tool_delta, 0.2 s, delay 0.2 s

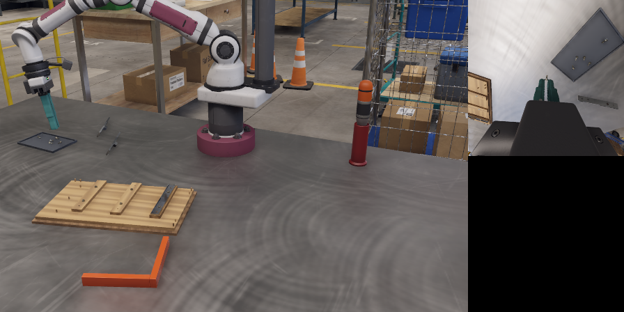R -505 470 1265, 17 98 -8, -10 10 99, 5. Camera 1318, 0 41 91, 100 1 0

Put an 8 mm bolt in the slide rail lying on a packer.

R424430513516470512499
